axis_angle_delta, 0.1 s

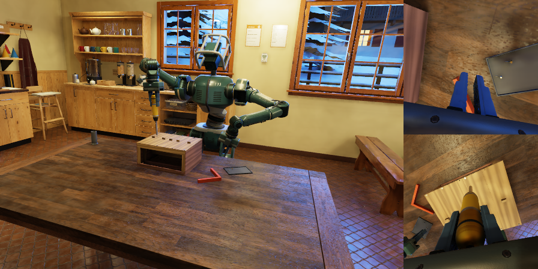R 538 -181 1135, 2 9 -100, -21 -97 -9, 31. L 402 193 861, -6 -30 -95, -1 95 -30, 11. Base. Camera 1799 502 1369, -92 -29 -27, -32 95 5

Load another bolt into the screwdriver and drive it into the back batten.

right position: 1.9 -3.0 -0.2; rotation: -0.99 0.13 0.01 3.8; gripper: 0.0
left position: -1.0 2.2 -2.4; rotation: 0.37 -0.28 -0.88 20.3
base: 0.0 0.0 0.0
